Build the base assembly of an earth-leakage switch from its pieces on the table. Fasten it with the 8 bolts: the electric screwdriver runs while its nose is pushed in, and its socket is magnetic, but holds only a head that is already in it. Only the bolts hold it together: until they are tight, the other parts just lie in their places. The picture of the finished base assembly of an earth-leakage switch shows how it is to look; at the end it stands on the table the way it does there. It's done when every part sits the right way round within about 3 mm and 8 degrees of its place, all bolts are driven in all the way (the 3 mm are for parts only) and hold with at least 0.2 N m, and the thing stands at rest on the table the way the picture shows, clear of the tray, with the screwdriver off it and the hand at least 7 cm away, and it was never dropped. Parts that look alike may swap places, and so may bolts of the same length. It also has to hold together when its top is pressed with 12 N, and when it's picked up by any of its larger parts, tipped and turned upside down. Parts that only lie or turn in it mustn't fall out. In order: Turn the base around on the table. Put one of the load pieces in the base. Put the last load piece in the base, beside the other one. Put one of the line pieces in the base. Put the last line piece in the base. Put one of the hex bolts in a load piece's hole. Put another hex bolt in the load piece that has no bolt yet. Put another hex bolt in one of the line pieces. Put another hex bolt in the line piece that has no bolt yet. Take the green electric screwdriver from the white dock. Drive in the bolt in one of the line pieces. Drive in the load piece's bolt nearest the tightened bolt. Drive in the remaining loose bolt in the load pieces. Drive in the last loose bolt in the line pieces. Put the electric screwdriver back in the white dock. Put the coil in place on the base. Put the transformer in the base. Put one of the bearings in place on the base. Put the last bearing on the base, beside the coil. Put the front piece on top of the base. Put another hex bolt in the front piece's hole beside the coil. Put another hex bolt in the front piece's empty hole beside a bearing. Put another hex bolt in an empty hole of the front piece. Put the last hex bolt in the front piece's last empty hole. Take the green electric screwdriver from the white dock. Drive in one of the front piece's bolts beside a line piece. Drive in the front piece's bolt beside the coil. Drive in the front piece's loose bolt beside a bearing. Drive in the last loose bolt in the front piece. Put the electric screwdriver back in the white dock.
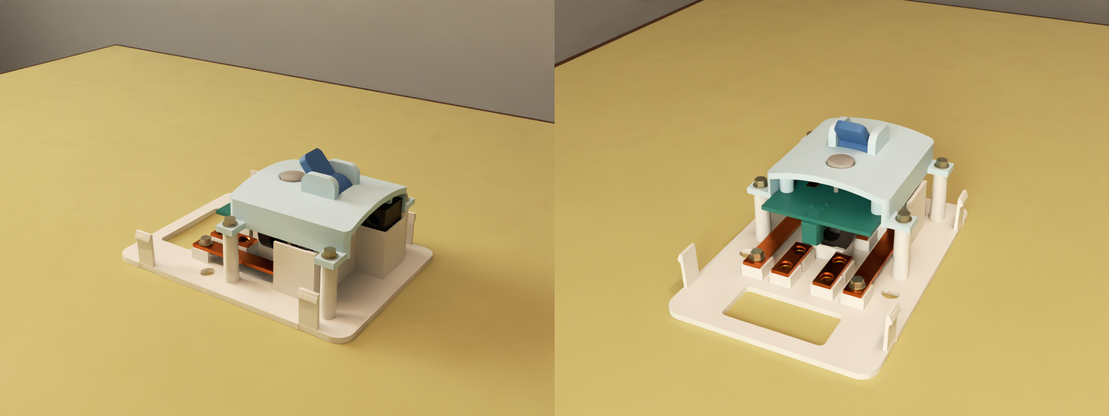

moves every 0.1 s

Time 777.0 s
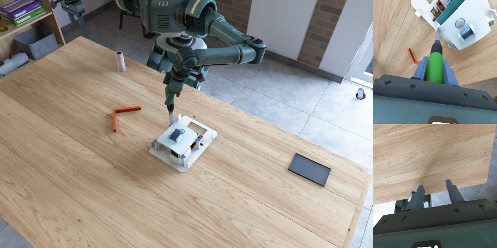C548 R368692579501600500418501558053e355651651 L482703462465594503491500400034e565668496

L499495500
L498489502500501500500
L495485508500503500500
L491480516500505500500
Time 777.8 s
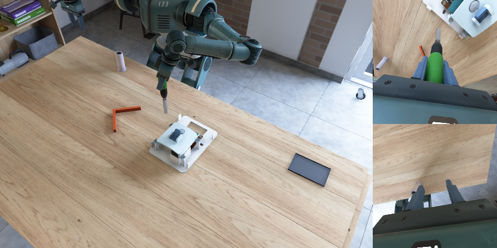C548 R369692578501600500418501558053e355650651 L474693476469595507475499403034e559666492

L473495546499515498500
L473495546500516498500
L473496546500516499500e469492487
Re500500500 L473497546500516499500
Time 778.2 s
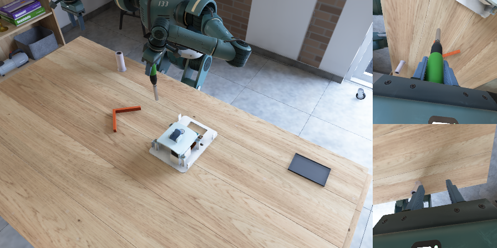C548 R368692578501600500418501558053e354650651 L462691496474596513454499411034e547664486

L473497546500515499500e462492489
L473497546500515499500
L473494546500515500500
L474496547501516499500
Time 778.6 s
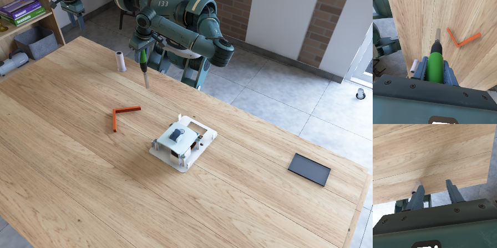C548 R368692578501600500418501558053e354650651 L450690515479596518435499424034e529661482

L473496546501516500500
L473495545501516500500
L473495545501515500500
L473496545501515500500
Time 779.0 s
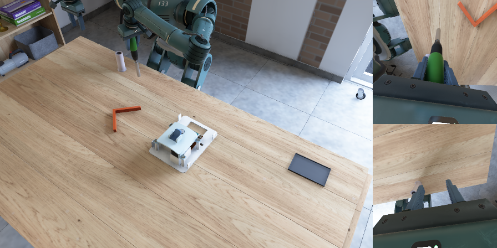C548 R369692578501600500418501558053e354650651 L439689535484596523419501441034e507657482

L473496545501515501500
L474495546502516501500
L474495546502516501500
L473495546502515501500
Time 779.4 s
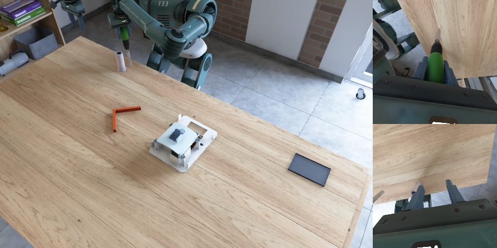C548 R369692578501600500418501558053e354650651 L427687554490595528408502461034e486655490

L473496546502515502500
L474496545502515502500
L476498541502513502500
L479499535502511502500
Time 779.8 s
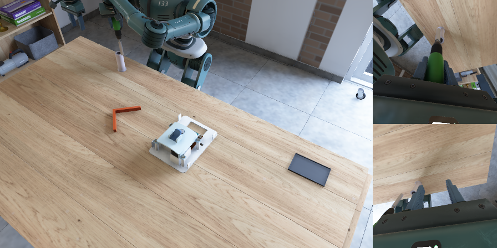C548 R368692578501600500418501558053e354650651 L416686573495595532402501482034e468653502

L485501526502508501500
L490503517502506501500
L494504508
L497503502
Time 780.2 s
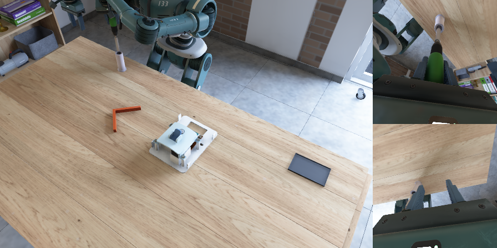C548 R368692578501600500418501558053e354650651 L411687581497594535400500491034e462654508

L500501500500500500500
hold
hold
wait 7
L500500500
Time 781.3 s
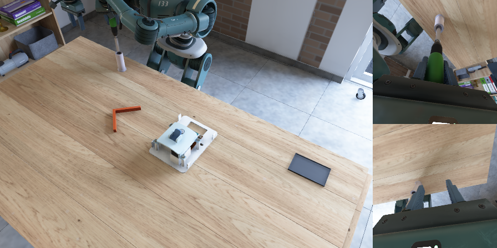C548 R368692578501600500418501558053e354650651 L411688581497594535400500491034e462654508

L500502500
L500503499
L499504499
L499504499
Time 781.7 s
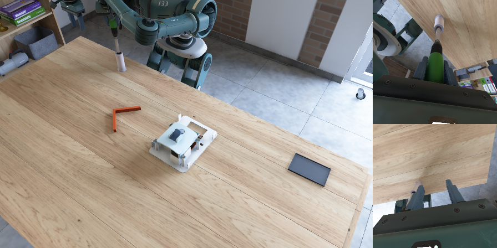C548 R368692578501600500418501558053e354650651 L411690581497594535400500491034e462655508

L500505500
L500505500
L500505500
L500504499
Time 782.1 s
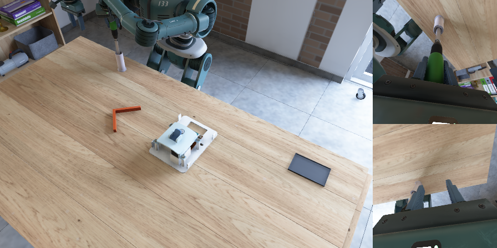C548 R368692578501600500418501558053e354650651 L411692581497594535400500491034e462656507

L500504499
L500504500
L500503500
hold
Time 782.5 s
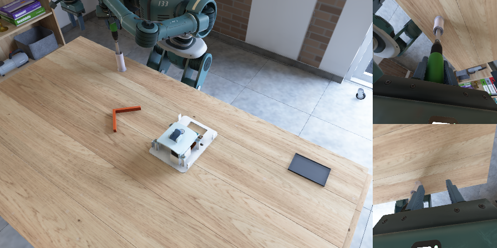C548 R368692578501600500418501558053e354650651 L411694581497594535400500491034e462657507

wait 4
L500500500
L500503500
L501508500
L501515500
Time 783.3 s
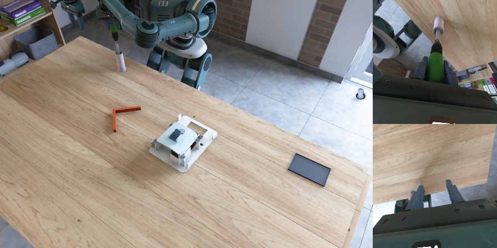C548 R368692578501600500418501558053e354650651 L411695581497594535400500491034e462658507

L500521500
L500525500
L501526500
L501524501
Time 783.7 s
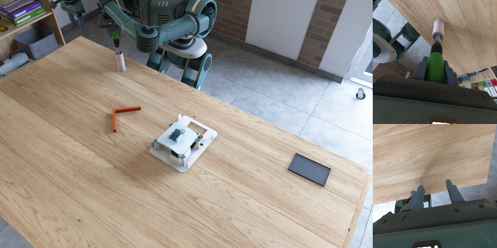C548 R368692578501600500418501558053e354650651 L411706581497594535400500491034e462663506

L501522501
L500517500
L500512500
L500509500
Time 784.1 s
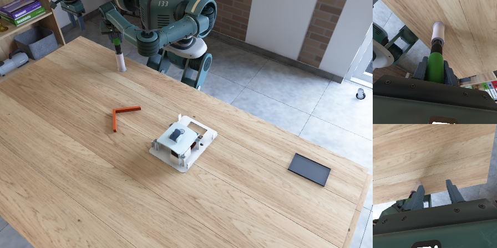C548 R368692578501600500418501558053e354650651 L411714581497594535400500491034e462667506

L500508500
L500505499
L500502500
L501501500
